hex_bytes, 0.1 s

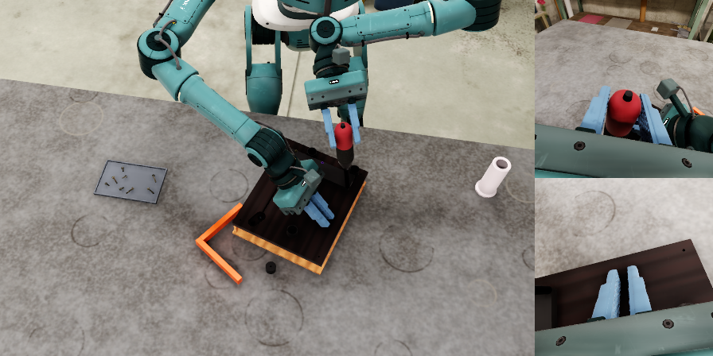R 126 1004 545, 60 72 -35, -50 -1 -87, 12. L 148 817 611, 16 39 -91, -98 20 -9, 34. Base. Camera 1830, 0 84 54, 100 0 0

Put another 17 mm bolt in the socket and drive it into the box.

800800800800800800E578077F97FC800800800E92800800800
